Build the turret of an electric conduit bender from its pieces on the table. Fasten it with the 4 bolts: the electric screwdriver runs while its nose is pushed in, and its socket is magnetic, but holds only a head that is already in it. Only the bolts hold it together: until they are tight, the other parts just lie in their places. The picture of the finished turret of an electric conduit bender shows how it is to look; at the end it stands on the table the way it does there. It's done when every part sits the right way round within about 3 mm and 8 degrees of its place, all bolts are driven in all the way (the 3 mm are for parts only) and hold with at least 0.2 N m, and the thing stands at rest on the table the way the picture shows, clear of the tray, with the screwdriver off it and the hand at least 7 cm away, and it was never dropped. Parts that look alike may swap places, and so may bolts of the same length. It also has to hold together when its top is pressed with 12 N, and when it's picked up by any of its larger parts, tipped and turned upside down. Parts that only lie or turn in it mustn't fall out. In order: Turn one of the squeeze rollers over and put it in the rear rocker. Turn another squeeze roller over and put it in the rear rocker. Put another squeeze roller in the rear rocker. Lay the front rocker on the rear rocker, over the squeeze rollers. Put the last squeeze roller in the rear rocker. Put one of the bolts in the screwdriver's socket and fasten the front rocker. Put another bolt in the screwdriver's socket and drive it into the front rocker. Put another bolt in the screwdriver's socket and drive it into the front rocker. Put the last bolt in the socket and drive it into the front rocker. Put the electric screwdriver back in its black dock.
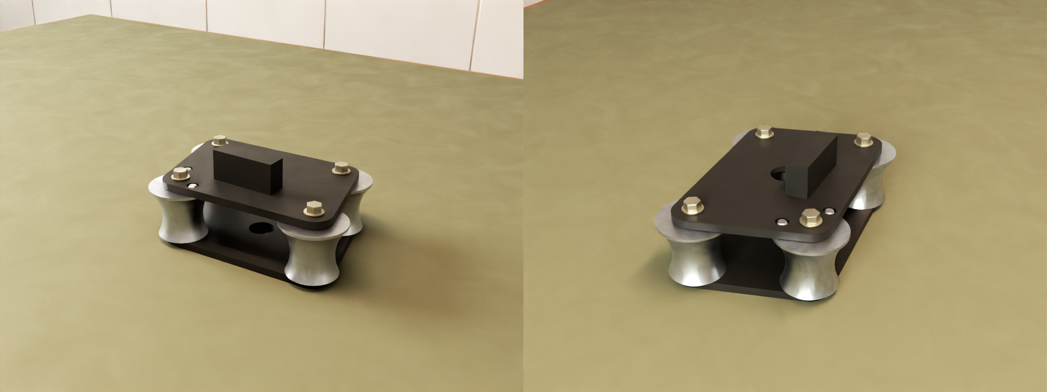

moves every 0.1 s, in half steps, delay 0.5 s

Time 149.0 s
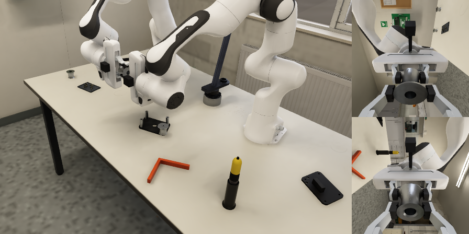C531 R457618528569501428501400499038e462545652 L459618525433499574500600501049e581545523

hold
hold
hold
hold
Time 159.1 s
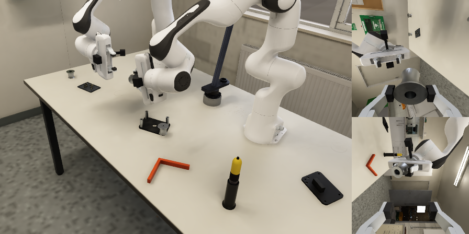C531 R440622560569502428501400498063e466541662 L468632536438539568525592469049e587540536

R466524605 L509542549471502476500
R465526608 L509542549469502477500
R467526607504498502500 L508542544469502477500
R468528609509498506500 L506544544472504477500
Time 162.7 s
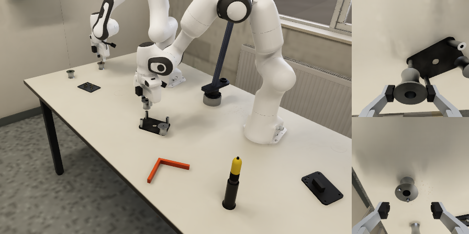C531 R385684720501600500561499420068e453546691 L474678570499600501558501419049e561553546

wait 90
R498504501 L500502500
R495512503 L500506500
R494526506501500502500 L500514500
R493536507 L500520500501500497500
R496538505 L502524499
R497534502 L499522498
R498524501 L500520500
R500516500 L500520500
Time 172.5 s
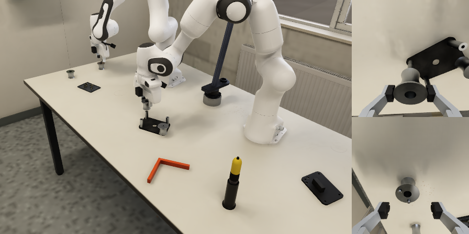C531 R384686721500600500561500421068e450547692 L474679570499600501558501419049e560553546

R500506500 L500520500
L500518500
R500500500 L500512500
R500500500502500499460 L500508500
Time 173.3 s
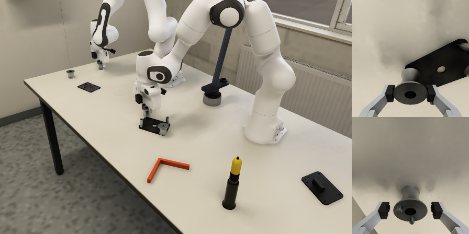C531 R384694721500600501561500421068e444552695 L474688570501600501558501419049e555558546

R500500500500500500490
R500500500500500500490
hold
hold
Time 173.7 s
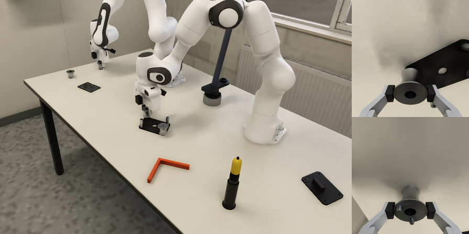C531 R384694721501600501561501420049e443552695 L474689570501600501558501419049e555558546

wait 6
Le503498512
hold
hold
hold
hold
hold
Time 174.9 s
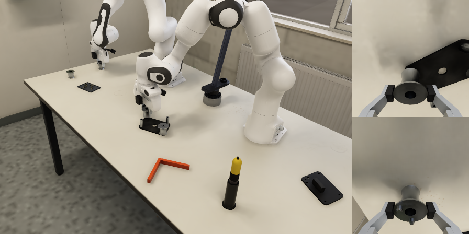C531 R384694721500600501561501420049e443552695 L474689570501600502558501419049e555558547

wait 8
L500500500
L500504500
L500508500
L500510500
L500510500
L500512500
L500510500
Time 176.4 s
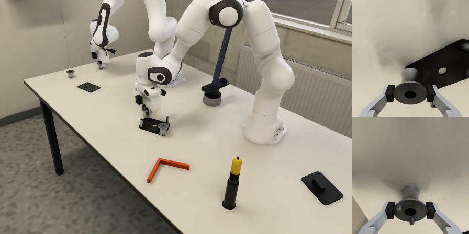C531 R384694721500600501561501420049e443552695 L474689570501600501558501419049e555558547

L500508500
hold
hold
hold
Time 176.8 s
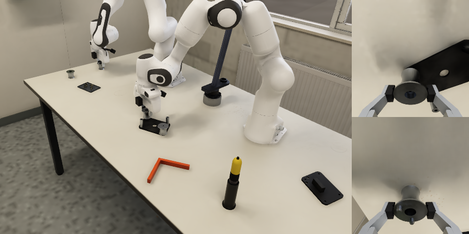C531 R384694721500600501561501420049e443552695 L474692570501600501558501419049e553560547

hold
hold
hold
hold
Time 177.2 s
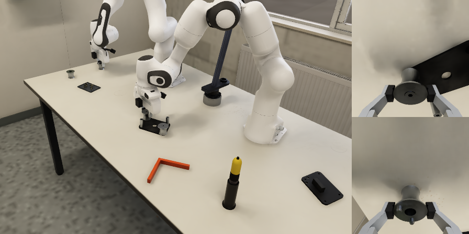C531 R384694721500600501561501420049e443552695 L474693570501600501558501419049e552560548

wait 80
L500500500500500500515
L500500500500500500510
hold
hold
hold
R499492498 L500490500
R500484496 L499476498
R497468483 L501458490
R496456467 L507448477
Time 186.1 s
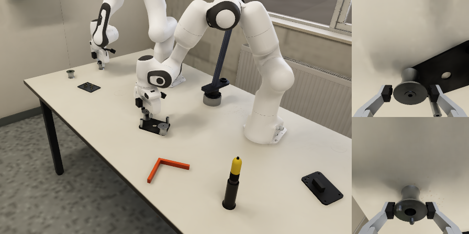C531 R384694721500600501561501420049e443552695 L474693570501600501558501419059e552560548

R492450441 L512442455
R496454420 L519444435
R499462402 L524452417
R503466397 L528460408
R505472394 L532472403
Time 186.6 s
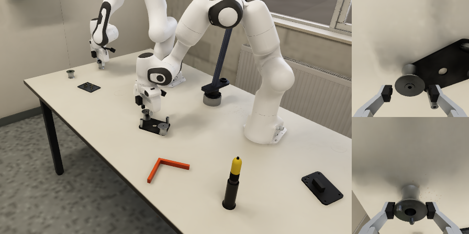C531 R384690719500600501560501420049e448549692 L475687569500600501558501419059e557556546

R508474394500500500500 L533478400499498498476
R510478393 L537480400
R512482394 L543478401
R514484397 L548478407
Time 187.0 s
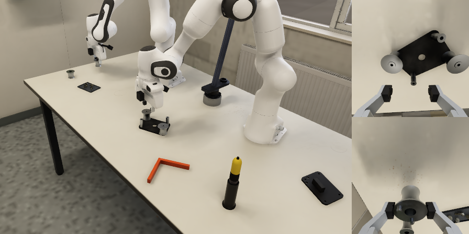C531 R383682702500600502560501420049e456543684 L479676554500600501558501418059e568548542

R516484401 L551480410
R522484402 L555484410
R530488400 L560490411
R534490399 L563492412
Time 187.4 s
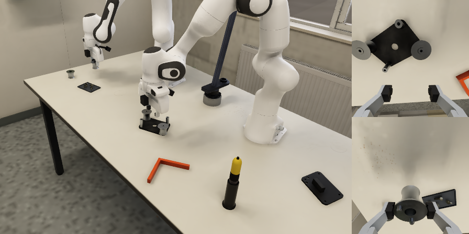C531 R385677679500600502560502420049e462541678 L486671534500600501558501419051e576544538

R536490403 L564492414
R539490403500496500500 L568492416
R542488404500492500500 L576492421500496500500
R547490405499488498500 L581492425500490500500
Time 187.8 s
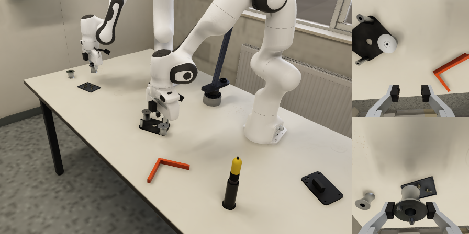C531 R389674658500600502560502420049e467539673 L497667515500600501558501419035e585541537

R553492406497486499500 L584494427499484498500
R558494408498484501500 L585494432499480498500
R559492410500482500500 L584490434499476498500
R562490413499482498500 L588490437497474499500
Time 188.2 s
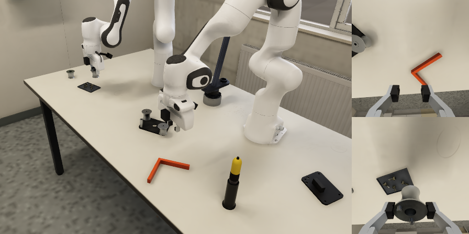C531 R397672638500600503561502421049e471539669 L512666497500600501558501419035e592539536

R565490415499484498500 L593496438499474498500
R569492418500484500500 L596498443499474498500
R571494421500482500500 L598498449499474498500
R574492426497482499500 L598500456499474498500
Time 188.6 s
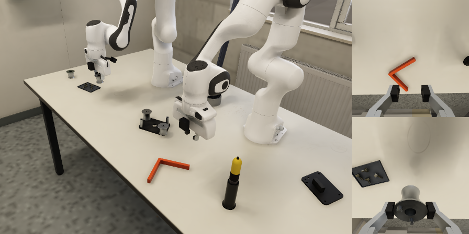C531 R409671618499600502569502428049e475538666 L529664482500600501568501426035e600537536

R578490429497482499500 L597504459499474498500
R581490429500484500500 L595506463499474498500
R583494433500484500500 L594506466499474498500
R586496438499484498500 L599506470499474498500
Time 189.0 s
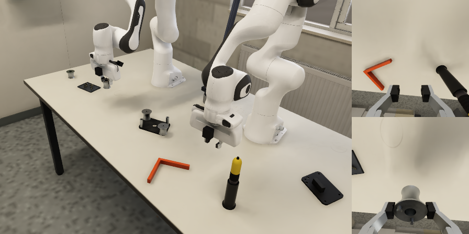C531 R423669601499600503577502436049e478538663 L549663469500600501580500440035e607537538

R588496441499482498500 L607508472500474500500
R593496445500482500500 L612508476500476500500
R595498449500484500500 L611508479499474498500
R595498451499484498500 L609508482499474498500
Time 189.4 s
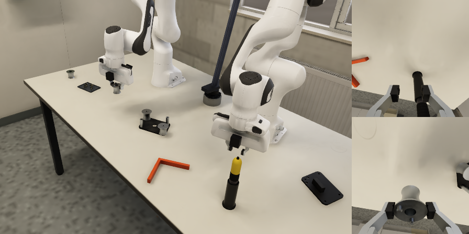C531 R439668586499600502584502446049e481539660 L569664461500600501590500457035e612537539

R593502457499482498500 L608510488499474498500
R593500460499482498500 L607514495499474498500
R593502464500484500500 L607518502499474498500
R595508467500484500500 L605524511499476498500
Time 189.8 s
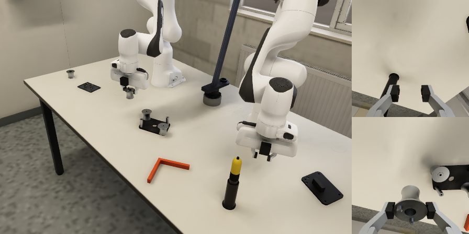C531 R458667574498600502590502457049e482539657 L592665456500600501596500474035e616537539

R595522472499484498500 L603530519499474498500
R582530478499486498500 L600540521499474498500
R563534480499488498500 L595546521500474500500
R538532489e477522463 L580552519500478500500
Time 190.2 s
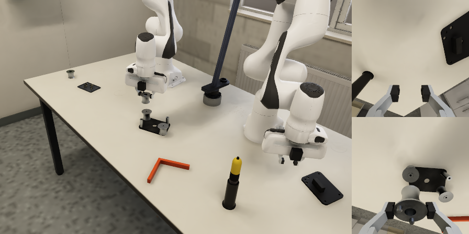C531 R478668565498600502595502468049e482541652 L614668454500600501600500492035e618537538

R518524496499496498500 L562556513499482498500
R504512500 L537548508501488497500
L520534502501492497500
L506516499
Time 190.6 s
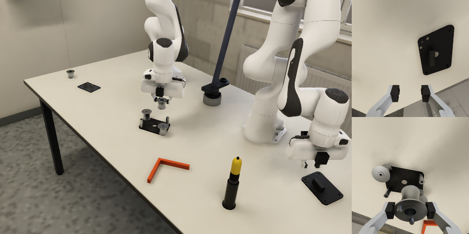C531 R496672560498600502598503478049e479545643 L636675458500600500599500511035e618538530

hold
hold
hold
hold
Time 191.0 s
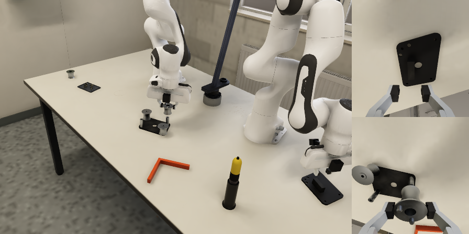C531 R500677558498600501598502481049e476547639 L647684461499600500597501523035e615542516

hold
hold
hold
hold
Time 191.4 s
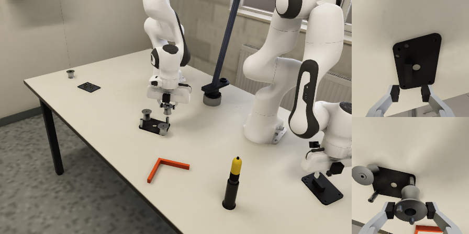C531 R500677558499600501598502481049e476547640 L648686461500600500597500523035e614542515

hold
hold
L500500500
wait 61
R500502500 L500504500
R502506499 L500510500
R502514499 L497518499
R502520499 L497530499
R500524500 L496538500
R502524499 L497542499
R500524500 L497538499
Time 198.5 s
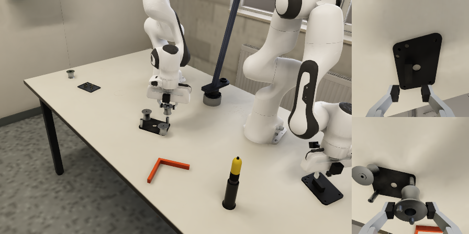C531 R500678558499600501598502481049e476547639 L648687461500600500597500523035e614543514

R500524500 L498530501
R500522500 L498520501
R500520500 L499512498
R500514500 L500508500
